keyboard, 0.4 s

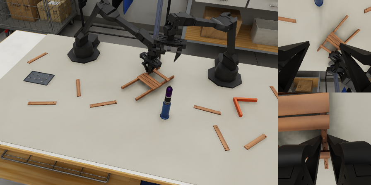R 96 860 1094, -1 100 0, -67 -1 74, 10. L 165 628 913, -1 100 1, -98 -1 22, 66. Camera 887, 3 69 73, 100 -4 0

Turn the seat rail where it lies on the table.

R> a9 f9 q5 x4
